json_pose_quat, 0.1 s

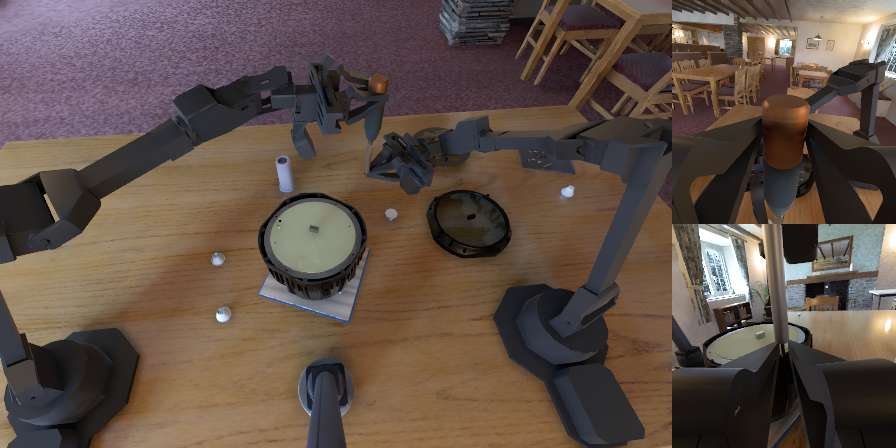R 363 -127 201, -35 94 -3, 94 35 -3, 7. L 364 -124 378, 11 -99 -10, -99 -11 2, 31. Head -6 54. Camera -87 -8 659, 58 -6 -81, -11 -99 0
{"right": {"position": [0.363, -0.127, 0.201], "rotation": [0.578, -0.418, -0.584, -0.387], "gripper": 0.007}, "left": {"position": [0.364, -0.124, 0.378], "rotation": [0.453, 0.557, -0.491, 0.494], "gripper": 0.031}, "head": [-0.106, 0.945]}

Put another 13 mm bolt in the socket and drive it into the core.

{"right": {"position": [0.363, -0.128, 0.198], "rotation": [0.580, -0.416, -0.584, -0.386]}, "left": {"position": [0.364, -0.124, 0.379], "rotation": [0.453, 0.556, -0.491, 0.494], "gripper": 0.026}}
